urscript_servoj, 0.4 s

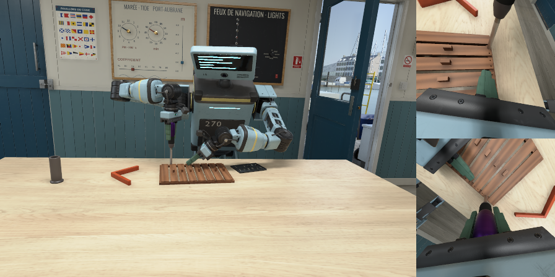R joints 146 64 -100 127 103 -93 2, 410 -284 909, 0 -1 -100, 86 -50 0, 34. L joints 97 6 -79 92 80 -53 158, 424 -197 789, -12 -74 -66, -98 17 -1, 0. Torso joints 304. Base. Camera 1620 -242 1194, -97 11 -23, 10 99 4
servoj([2.5419, 1.1224, -1.7434, 2.2124, 1.8055, -1.6206, 0.0366]) # right
rq_move(176) # right
servoj([1.6978, 0.0990, -1.3772, 1.6126, 1.4028, -0.9196, 2.7492]) # left
rq_move(255) # left
set_torso([0.304])
set_base([0.000, 0.000, 0.0000])

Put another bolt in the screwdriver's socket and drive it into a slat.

servoj([2.5343, 1.1253, -1.7480, 2.2133, 1.7999, -1.6112, 0.0335]) # right
rq_move(255) # right
servoj([1.6974, 0.0975, -1.3796, 1.6080, 1.4034, -0.9222, 2.7472]) # left
rq_move(254) # left
